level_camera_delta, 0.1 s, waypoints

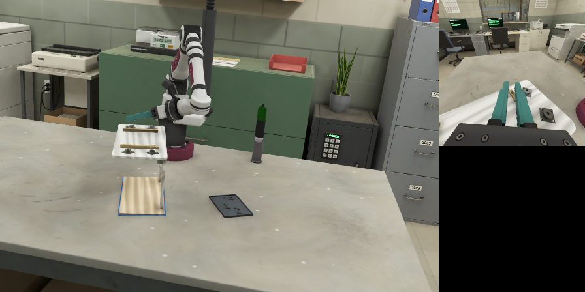R -241 431 1487, -88 35 32, 38 11 92, 13. Camera 669, 3 32 95, 100 -9 0

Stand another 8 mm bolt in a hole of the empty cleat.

R512486495502500501500
